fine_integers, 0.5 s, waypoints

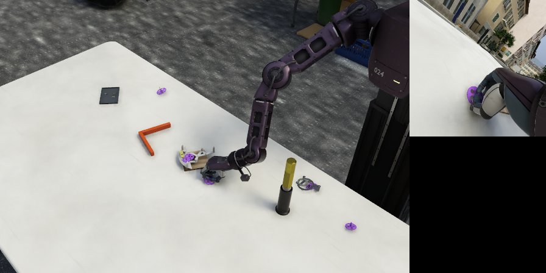R 564 -281 4, 25 -20 -95, 66 -68 32, 0, tips 15 31 91, 15 48 92, 6 36 62, -9 34 55, -18 33 50. Base. Camera 1210 578 1164, -44 -60 -66, -81 59 1
56389,-28110,443,26389,10708,2241,0,1451,3120,9056,1529,4780,9200,572,3620,6198,-876,3391,5542,-1795,3288,5011,0,0,0

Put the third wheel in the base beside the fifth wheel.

56402,-28129,439,26389,10708,2244,0,1445,3166,8992,1534,4521,9117,573,3620,5998,-874,3389,5347,-1780,3271,4826,2,-13,0
